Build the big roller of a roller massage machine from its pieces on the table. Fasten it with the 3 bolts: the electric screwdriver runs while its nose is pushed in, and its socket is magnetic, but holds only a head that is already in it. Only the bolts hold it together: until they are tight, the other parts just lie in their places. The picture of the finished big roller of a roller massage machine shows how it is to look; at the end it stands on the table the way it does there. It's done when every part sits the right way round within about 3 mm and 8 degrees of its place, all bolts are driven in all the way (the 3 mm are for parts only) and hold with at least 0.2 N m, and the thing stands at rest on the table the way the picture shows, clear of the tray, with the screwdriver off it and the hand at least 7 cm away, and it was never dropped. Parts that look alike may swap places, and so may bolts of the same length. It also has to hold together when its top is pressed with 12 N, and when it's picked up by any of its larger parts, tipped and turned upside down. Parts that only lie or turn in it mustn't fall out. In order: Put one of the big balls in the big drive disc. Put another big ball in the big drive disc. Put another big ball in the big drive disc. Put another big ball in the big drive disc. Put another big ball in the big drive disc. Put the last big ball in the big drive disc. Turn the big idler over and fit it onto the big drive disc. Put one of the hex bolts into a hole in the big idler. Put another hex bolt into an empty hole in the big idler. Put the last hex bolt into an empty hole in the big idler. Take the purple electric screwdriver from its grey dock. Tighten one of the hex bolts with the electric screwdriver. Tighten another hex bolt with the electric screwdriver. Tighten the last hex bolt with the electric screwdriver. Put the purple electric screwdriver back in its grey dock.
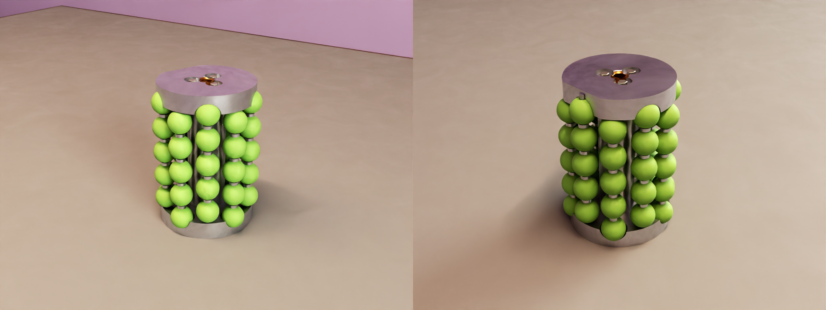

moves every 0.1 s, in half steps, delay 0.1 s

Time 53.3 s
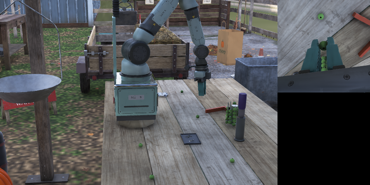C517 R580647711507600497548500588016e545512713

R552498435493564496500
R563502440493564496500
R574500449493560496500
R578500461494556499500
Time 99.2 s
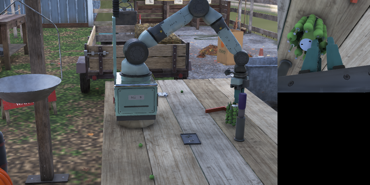C517 R624652694502600500573499568016e568534703

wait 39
R500500500500500500515
R500500500500500500506
hold
hold
hold
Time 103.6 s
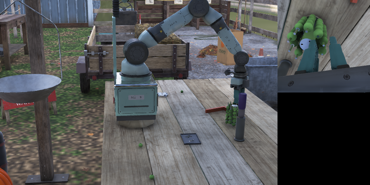C517 R624652694502600500573499568022e568534703

R500488500
R497474498500500500514
R480462490500502500500
R462458479499504502500
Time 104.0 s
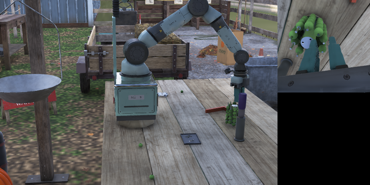C517 R624649694502600500573499568025e567532703

R439464465499506502500
R420476455502506501500
R411486450502508501500
R411492450500508500500
